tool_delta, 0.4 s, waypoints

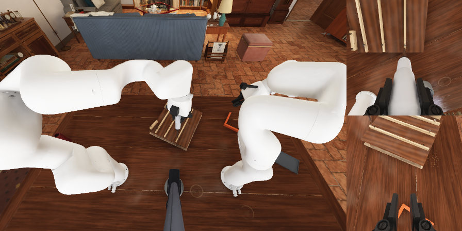R 370 549 492, -64 77 2, 3 0 100, 17. L 25 508 358, 0 100 0, 90 0 -44, 34. Camera 799, 0 81 59, 100 0 0

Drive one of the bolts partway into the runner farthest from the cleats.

R500500500 L503501507500500500466
